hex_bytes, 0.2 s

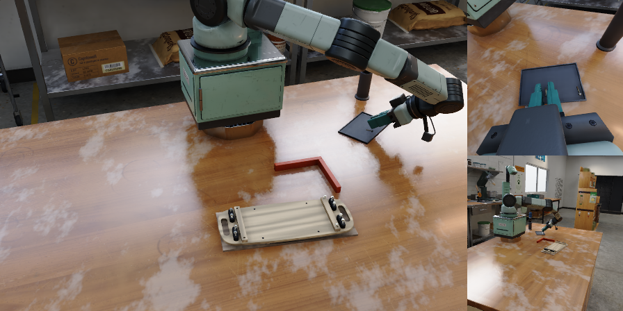R 413 742 1176, -61 64 46, 60 0 80, 12. Camera 1541, 0 59 81, 100 0 0

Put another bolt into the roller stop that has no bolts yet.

7DC7FC828800800800DE7
